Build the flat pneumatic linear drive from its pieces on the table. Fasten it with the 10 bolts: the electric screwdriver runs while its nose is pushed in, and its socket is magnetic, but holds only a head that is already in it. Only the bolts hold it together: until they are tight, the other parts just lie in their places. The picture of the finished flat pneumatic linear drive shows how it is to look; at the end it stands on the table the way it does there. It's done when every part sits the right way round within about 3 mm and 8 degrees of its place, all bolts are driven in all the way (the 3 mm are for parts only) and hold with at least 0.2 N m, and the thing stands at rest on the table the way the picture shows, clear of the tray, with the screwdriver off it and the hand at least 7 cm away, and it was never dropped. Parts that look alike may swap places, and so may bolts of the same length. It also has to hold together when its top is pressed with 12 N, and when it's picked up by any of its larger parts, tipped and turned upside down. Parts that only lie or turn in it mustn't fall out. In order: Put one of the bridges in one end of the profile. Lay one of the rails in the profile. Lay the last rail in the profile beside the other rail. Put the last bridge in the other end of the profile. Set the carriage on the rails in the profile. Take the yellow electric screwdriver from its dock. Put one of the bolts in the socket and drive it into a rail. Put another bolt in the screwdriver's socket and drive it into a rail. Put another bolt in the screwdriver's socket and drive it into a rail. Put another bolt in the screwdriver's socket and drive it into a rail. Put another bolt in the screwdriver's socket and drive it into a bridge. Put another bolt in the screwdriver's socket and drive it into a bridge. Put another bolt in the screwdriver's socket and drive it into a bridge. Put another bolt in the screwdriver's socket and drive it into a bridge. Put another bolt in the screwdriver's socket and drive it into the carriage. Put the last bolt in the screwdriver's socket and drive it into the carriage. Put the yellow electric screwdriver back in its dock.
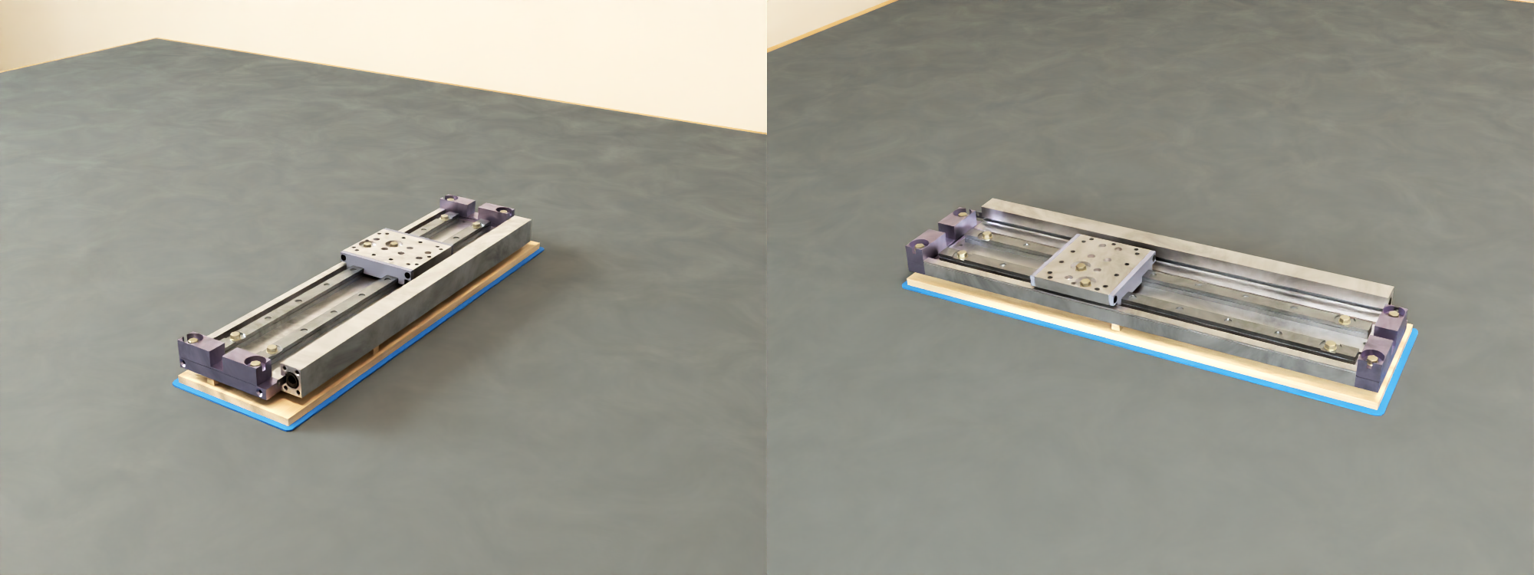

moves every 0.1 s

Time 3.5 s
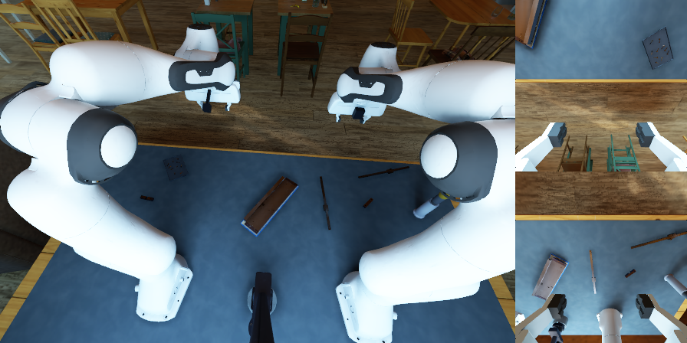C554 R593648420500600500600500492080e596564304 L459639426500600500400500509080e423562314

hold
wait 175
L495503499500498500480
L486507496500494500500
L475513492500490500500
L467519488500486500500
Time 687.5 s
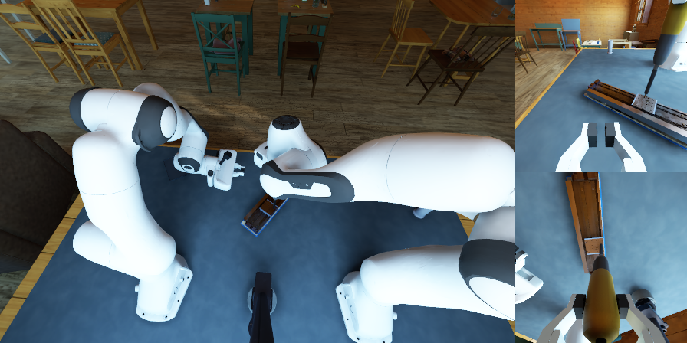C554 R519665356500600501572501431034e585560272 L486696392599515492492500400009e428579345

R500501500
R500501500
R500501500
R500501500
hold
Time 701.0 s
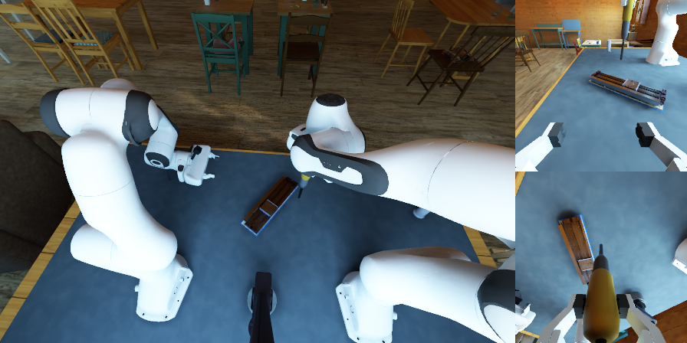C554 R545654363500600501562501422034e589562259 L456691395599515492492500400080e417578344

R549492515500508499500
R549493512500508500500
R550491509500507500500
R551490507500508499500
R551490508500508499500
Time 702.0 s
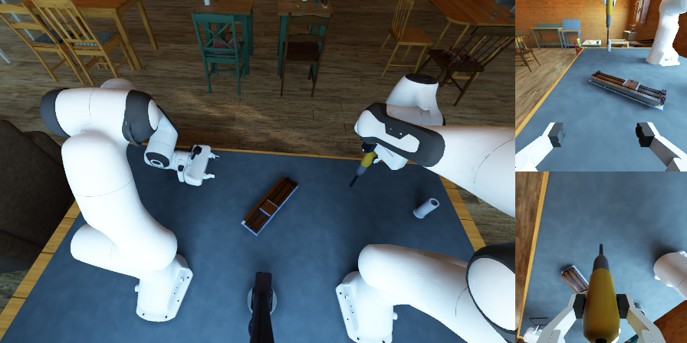C554 R601645372499600500537501407034e590562256 L456691395599515492492500400080e417578344

R551490499500508499500
R552490497500508499500
R551491494500508499500
R550492492500507499500
R551493490500507499500
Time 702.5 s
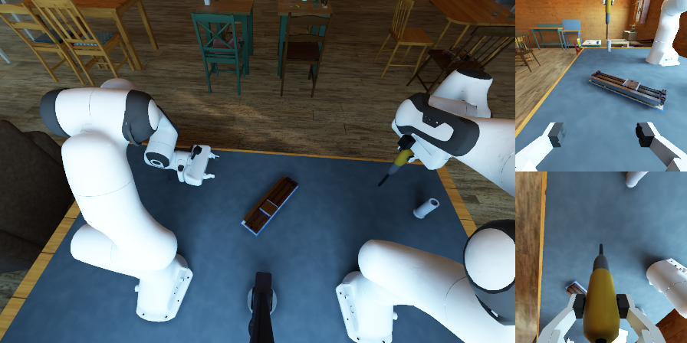C554 R628640369500600500524500403034e590562258 L456691395599515492492500400080e417578344

R552495489500508500500
R550495489500508500500
R549494489500508499500
R549492489500508499500
R550492487500507500500
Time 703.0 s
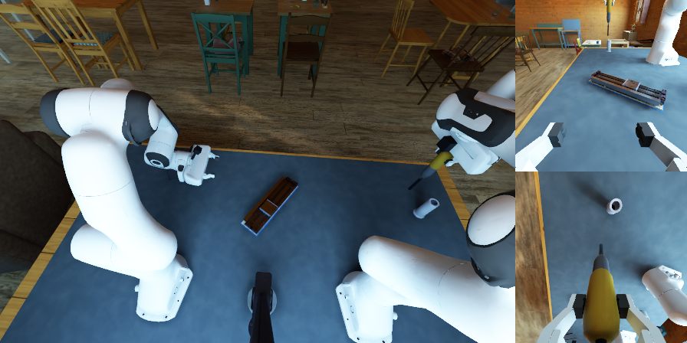C554 R655637363500600501510501400034e592561263 L456691395599515492492500400080e417578344

R551493486500507500500
R551494485500508499500
R546497487500508499500
R538503490500506499500
R525513493500504499500
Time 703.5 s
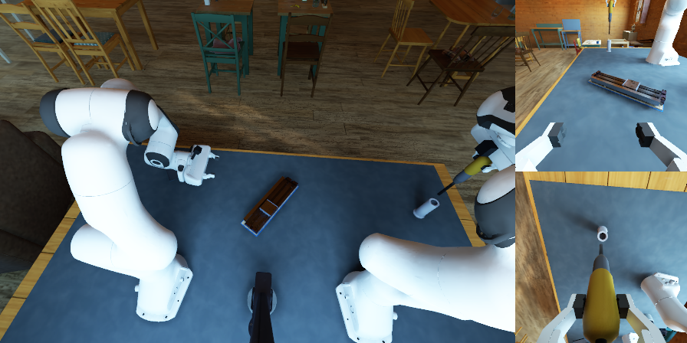C554 R679637357500600501497501400034e598560270 L456691395599515492492500400080e417578344

R514520496
R506519499
R501514500
hold
R499501500
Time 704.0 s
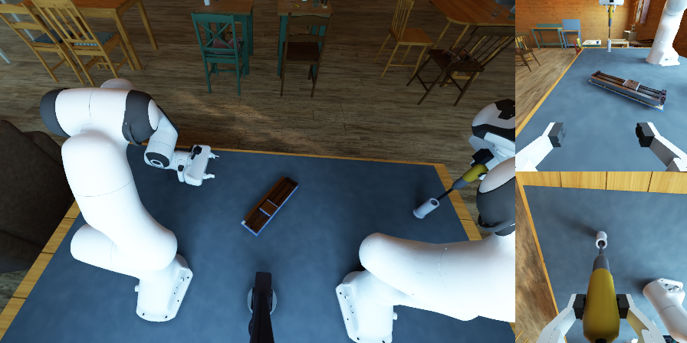C554 R681644356501600501496501400034e600560273 L456691395599515492492500400080e417578344

hold
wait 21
R500500500
R500505500500500501500
R500511500
R500516500499500501500
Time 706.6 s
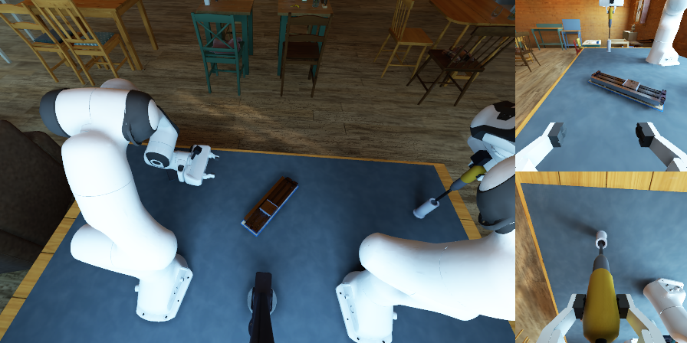C554 R681647356500600500496500400034e601560274 L456691395599515492492500400080e417578344

R501519500
R500521500
R499522501
R499523501
R500523500
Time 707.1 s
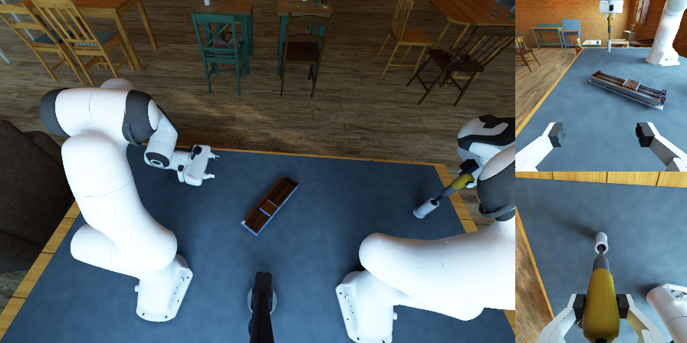C554 R681659356499600500496500400034e604560279 L456691395599515492492500400080e417578344

R500523500
R500521501
R500519500
R501516499
R501510499
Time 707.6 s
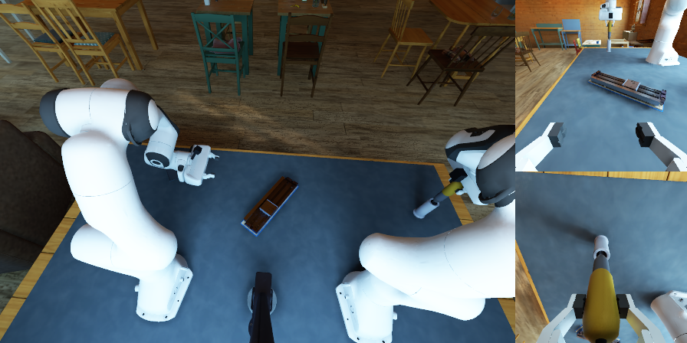C554 R681670357499600500496500400034e607560285 L456691395599515492492500400080e417578344

R500506500
R500503500
R500504500
R500504500
R500504500
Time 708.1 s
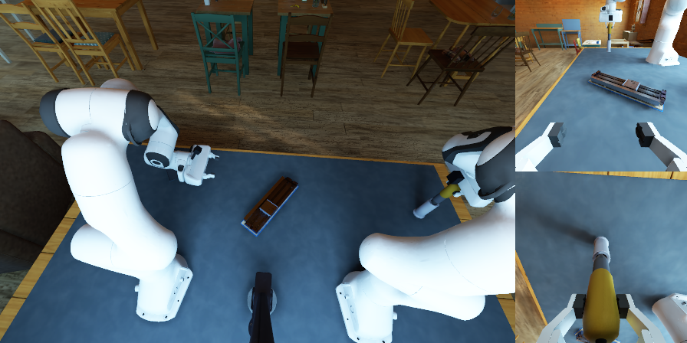C554 R681673356499600500496500400034e608561286 L456691395599515492492500400080e417578344

R500503500
hold
R500500501
R500500501
R500501501
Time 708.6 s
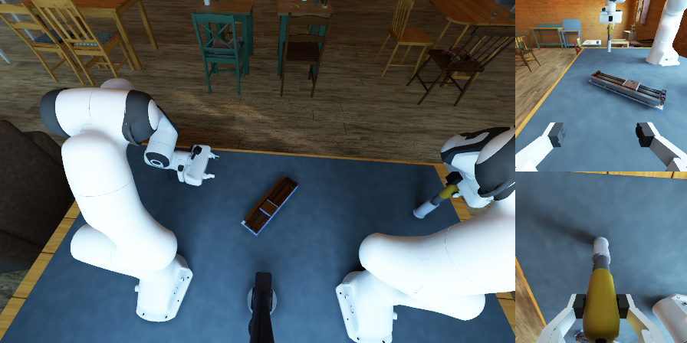C554 R681675356499600499496499400034e609561287 L456691395599515492492500400080e417578344

hold
hold
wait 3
R500500501501500500524
R500501501
hold
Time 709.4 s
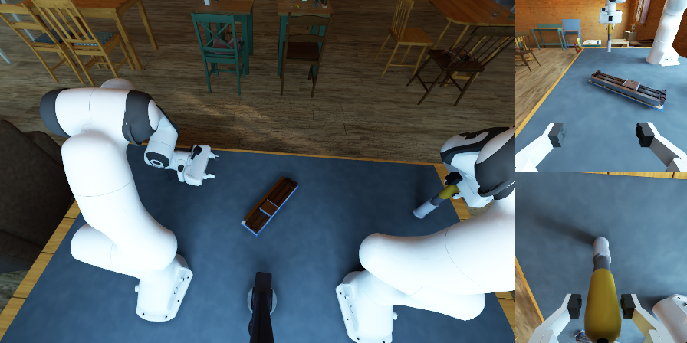C554 R681675357499600499496499400052e609561288 L456691395599515492492500400080e417578344

hold
hold
hold
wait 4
R500498500
R500490499
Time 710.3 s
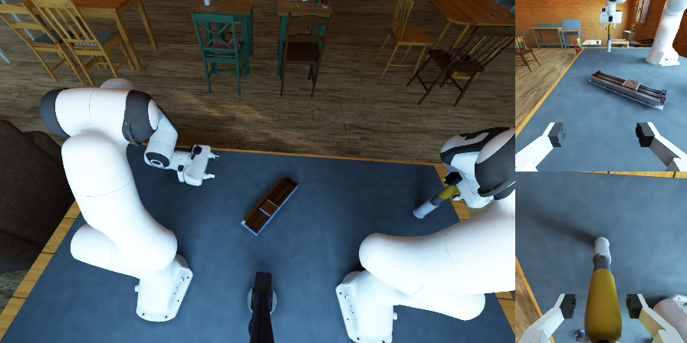C554 R681675357499600500496500400058e609561288 L456691395599515492492500400080e417578344

R500481499
R501473500
R501470500
R502468500
R501471500
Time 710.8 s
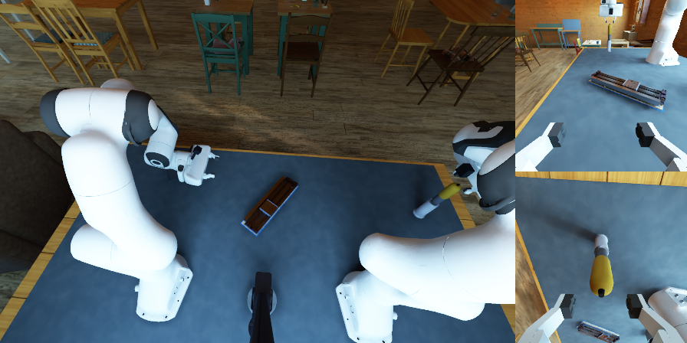C554 R681661356500600500496500400058e605560280 L456691395599515492492500400080e417578344

R500478500
R500486500
R500493500
hold
hold
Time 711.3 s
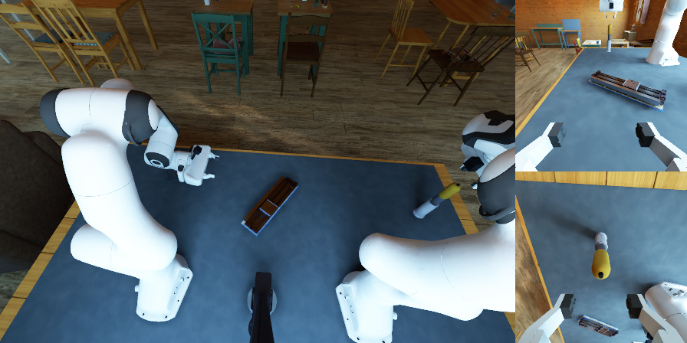C554 R681654356499600500496500400058e603560277 L456691395599515492492500400080e417578344

hold
hold
hold
hold
hold
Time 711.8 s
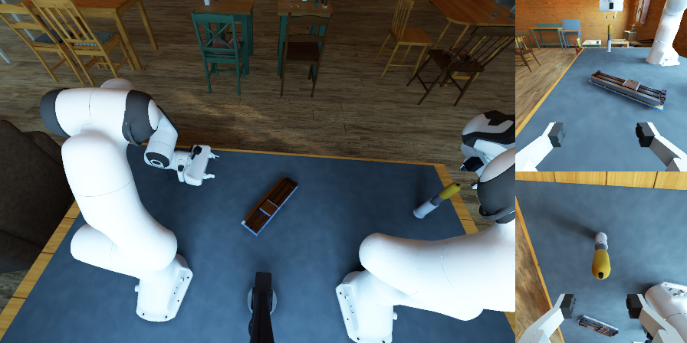C554 R681654356499600500496500400058e603560277 L456691395599515492492500400080e417578344

hold
hold
hold
hold
hold
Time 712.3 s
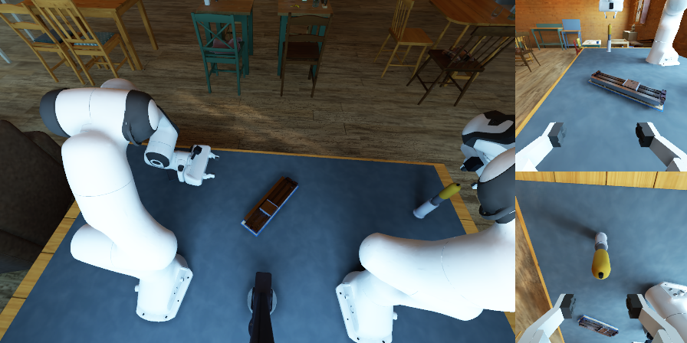C554 R681654356499600500496500400058e603560277 L456691395599515492492500400080e417578344

done
